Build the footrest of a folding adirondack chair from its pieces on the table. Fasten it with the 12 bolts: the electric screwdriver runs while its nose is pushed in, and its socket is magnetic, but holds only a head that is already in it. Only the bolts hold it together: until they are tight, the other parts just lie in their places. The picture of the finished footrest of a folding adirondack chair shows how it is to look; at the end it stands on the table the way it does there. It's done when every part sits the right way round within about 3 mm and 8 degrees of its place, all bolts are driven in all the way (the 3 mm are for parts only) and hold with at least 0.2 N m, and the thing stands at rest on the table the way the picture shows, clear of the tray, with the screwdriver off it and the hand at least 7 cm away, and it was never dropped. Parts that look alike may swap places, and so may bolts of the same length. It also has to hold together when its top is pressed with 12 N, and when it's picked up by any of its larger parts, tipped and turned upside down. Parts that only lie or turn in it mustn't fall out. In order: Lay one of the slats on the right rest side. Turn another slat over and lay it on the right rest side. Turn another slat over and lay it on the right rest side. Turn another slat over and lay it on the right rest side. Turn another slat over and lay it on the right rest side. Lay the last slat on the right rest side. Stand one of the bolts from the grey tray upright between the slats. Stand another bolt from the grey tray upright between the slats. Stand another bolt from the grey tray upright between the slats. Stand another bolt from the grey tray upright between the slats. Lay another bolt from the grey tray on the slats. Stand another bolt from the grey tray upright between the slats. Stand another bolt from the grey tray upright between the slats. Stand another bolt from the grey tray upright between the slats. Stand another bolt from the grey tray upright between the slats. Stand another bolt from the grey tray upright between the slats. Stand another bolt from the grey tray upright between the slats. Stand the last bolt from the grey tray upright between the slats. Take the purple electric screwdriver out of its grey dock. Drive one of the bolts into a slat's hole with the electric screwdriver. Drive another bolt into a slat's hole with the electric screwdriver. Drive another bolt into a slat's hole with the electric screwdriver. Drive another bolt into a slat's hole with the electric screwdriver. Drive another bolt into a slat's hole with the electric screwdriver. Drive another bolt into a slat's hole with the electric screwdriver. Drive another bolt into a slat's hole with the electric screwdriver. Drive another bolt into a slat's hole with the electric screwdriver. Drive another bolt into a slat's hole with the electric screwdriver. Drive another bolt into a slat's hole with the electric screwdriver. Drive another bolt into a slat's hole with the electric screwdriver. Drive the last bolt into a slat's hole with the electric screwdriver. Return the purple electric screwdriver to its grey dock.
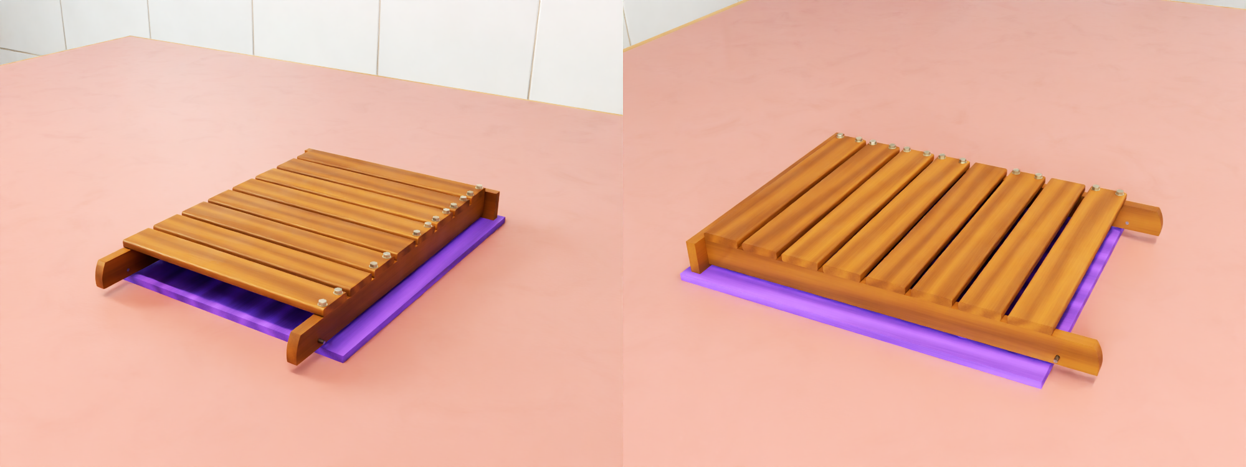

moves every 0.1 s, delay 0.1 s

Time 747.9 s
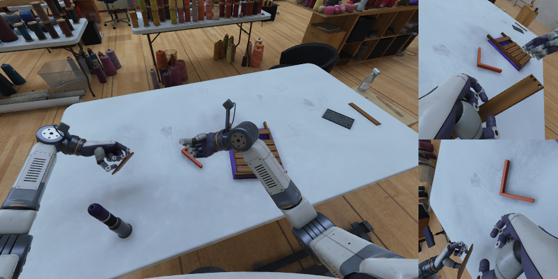C549 R474616342401507492501585553027t516518607i516576607m506544574r490540566l479539559e569629275 L423635333567549445451473417015t517474607i517433608m506455562r490457556l478458551e388613260 E497549

R494497500497503505500 L528489502483482495500
R496497500 L529489502483482495500
R498499500499501502500 L528489502483482495500
L529489502482482494500
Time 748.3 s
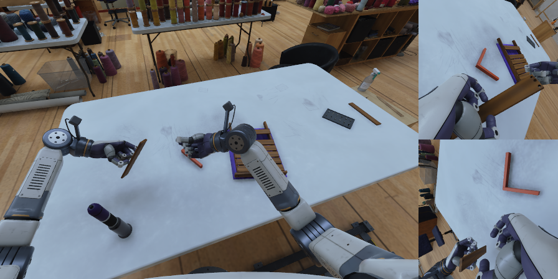C549 R471614342400500495498586550027t516518607i516576607m506544574r490540566l479539559e568629274 L435629334582532453469456416015t517474607i517433608m506455562r490457556l478458551e389616255 E497549

L529489501482482494500
L529489501482482495500
L528488501483482495500
L528488501483482495500
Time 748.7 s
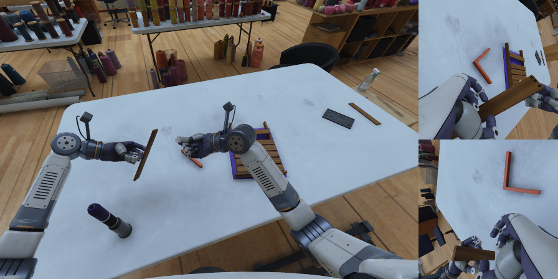C549 R471614342400500495497587550027t516518607i516576607m506544574r490540566l479539559e568630274 L447624335594516469485438423015t517474607i517433608m506455562r490457556l478458551e391619250 E497549

L529489501482482494500
L528489501483483495500
L526490501484484495500
L522491501487487496500
